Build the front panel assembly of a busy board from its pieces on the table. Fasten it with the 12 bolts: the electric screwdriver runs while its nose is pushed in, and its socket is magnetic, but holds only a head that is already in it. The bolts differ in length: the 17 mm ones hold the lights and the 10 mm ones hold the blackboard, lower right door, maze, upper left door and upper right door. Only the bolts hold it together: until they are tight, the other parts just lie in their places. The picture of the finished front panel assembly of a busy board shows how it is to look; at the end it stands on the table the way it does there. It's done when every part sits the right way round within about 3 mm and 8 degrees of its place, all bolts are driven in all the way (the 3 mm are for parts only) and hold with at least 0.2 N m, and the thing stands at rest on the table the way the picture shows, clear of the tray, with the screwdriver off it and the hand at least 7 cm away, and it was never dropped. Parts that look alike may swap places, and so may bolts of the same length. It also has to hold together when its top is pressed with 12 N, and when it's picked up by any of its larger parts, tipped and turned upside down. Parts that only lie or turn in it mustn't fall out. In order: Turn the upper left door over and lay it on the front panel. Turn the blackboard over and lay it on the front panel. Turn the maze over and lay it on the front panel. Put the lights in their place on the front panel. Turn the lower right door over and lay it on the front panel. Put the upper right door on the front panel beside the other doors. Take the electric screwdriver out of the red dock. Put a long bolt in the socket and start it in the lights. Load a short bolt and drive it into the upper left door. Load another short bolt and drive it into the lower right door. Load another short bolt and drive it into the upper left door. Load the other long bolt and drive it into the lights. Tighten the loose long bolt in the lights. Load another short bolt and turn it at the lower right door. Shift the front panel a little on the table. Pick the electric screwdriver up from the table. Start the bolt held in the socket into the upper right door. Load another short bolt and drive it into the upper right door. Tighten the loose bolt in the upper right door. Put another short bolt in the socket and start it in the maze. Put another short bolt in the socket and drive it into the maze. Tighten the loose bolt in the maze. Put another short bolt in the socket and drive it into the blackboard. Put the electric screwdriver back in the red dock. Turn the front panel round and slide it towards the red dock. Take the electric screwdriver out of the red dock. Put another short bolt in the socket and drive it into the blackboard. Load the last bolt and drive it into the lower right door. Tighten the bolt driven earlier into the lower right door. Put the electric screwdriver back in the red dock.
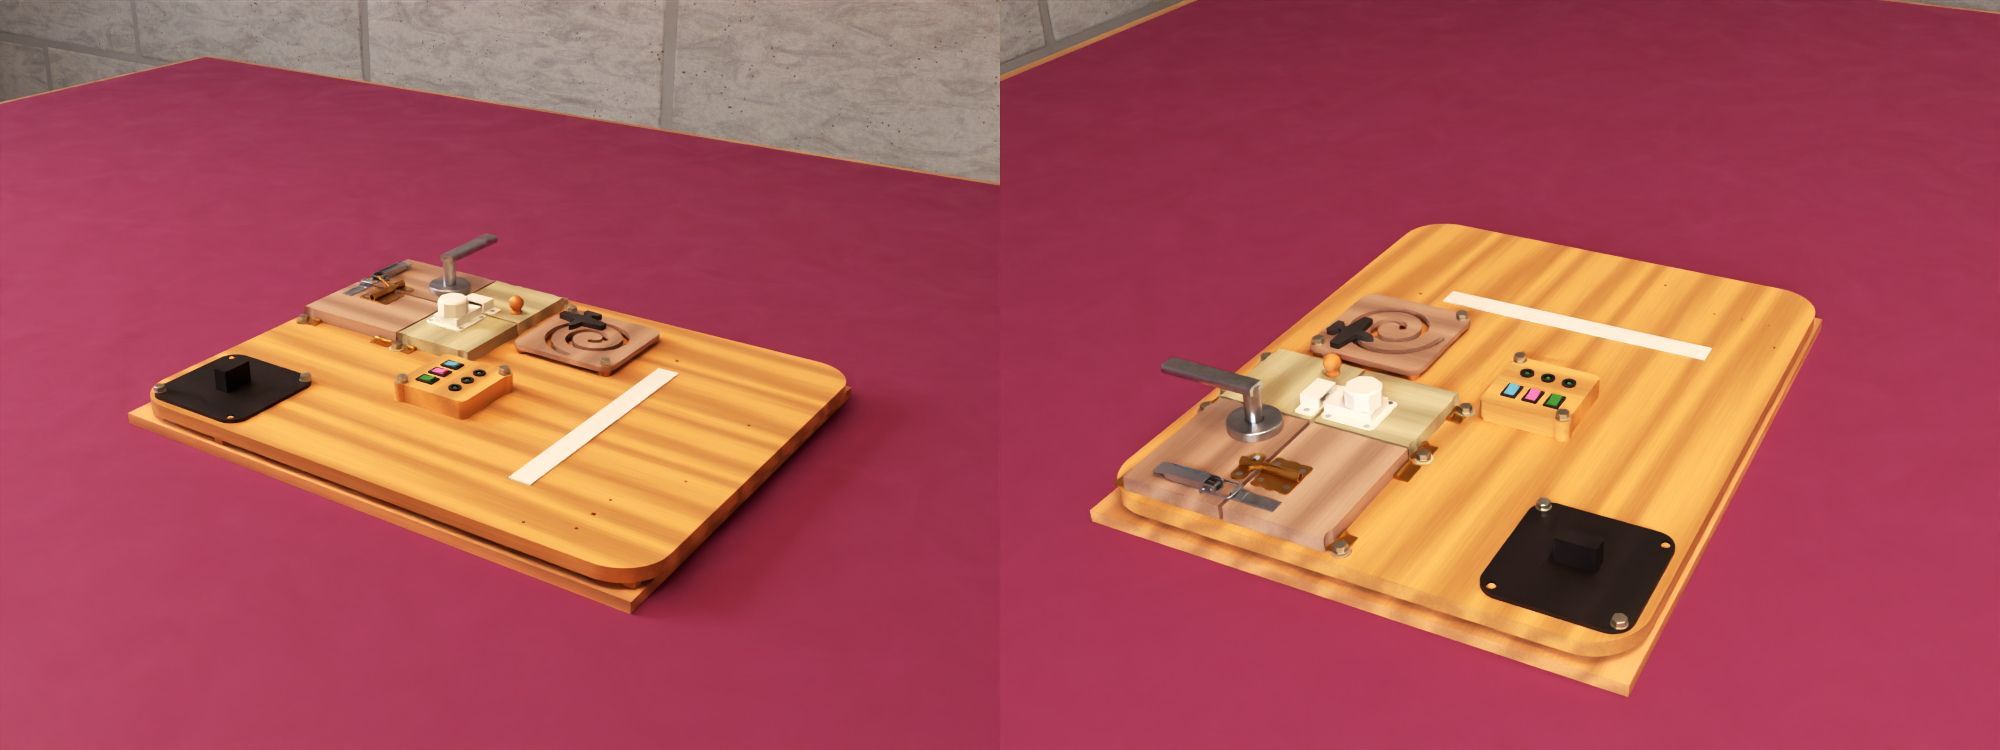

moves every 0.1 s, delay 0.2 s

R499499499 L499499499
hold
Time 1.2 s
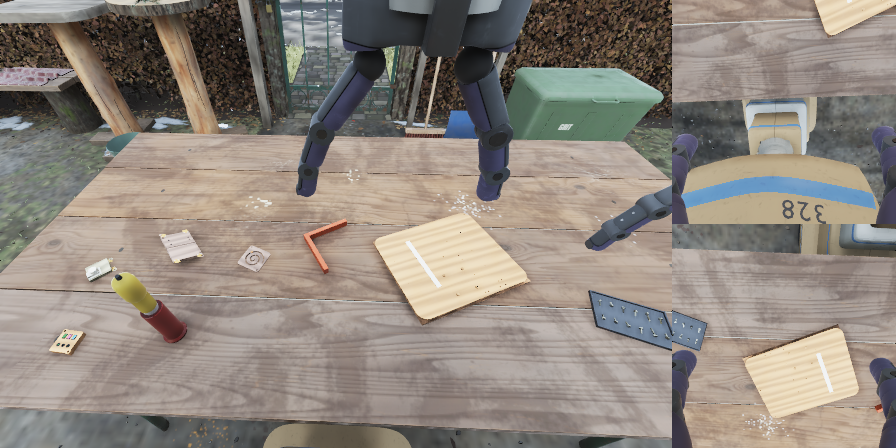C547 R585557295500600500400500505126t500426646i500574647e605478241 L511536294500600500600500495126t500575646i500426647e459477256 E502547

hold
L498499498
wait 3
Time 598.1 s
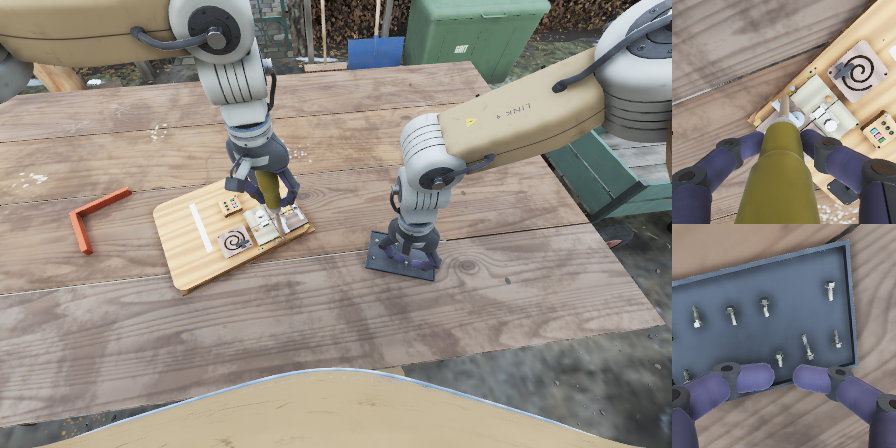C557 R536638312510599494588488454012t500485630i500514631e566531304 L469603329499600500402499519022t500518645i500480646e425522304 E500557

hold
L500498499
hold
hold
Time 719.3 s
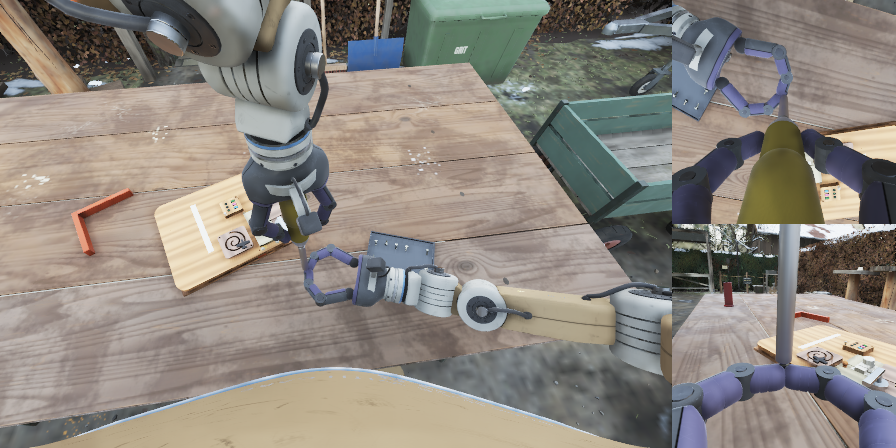C557 R484620302402500519519500598000t500494629i500506630e598591267 L484584301498600500408498460022t500519646i500480646e434496294 E500557

hold
L499499500
L500499500
L501499499
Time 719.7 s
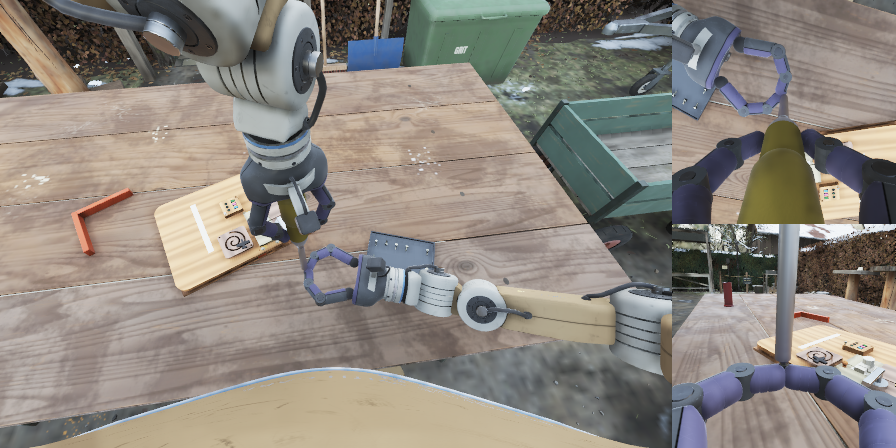C557 R484620302402500519519500598000t500494629i500506630e599591267 L484584302498600500408498460022t500519646i500480646e434496294 E500557

L500499498
L499499497
hold
L498499498
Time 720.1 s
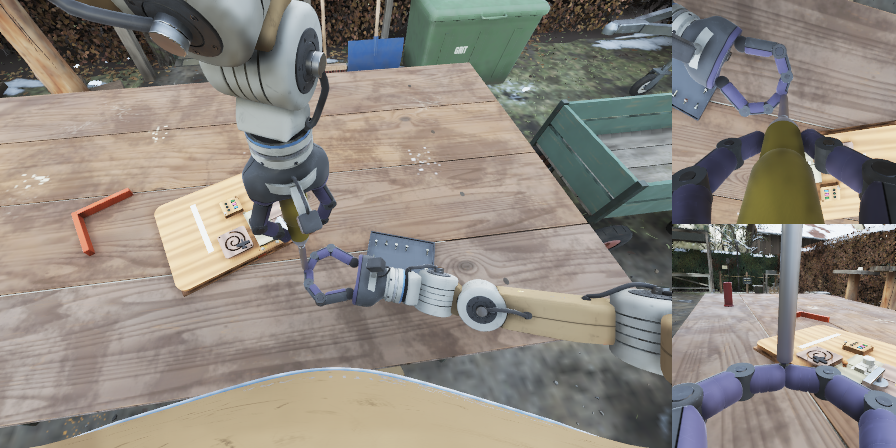C557 R484620302402500519519500598000t500494629i500506630e599591267 L485584302498600500408498460022t500519646i500480646e435496294 E500557

hold
hold
L499499500
R500498499
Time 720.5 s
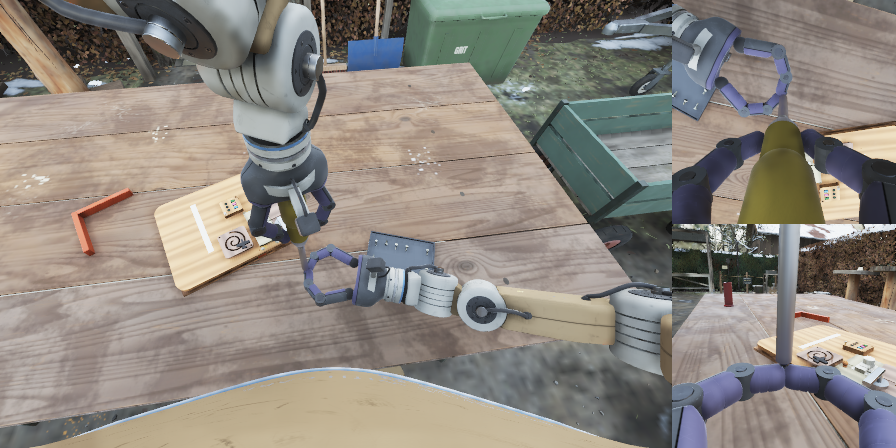C557 R483620302402500519519500598000t500494629i500506630e598592267 L484584301499600500408499460022t500519646i500480646e434496294 E500557

L500499499
hold
hold
hold
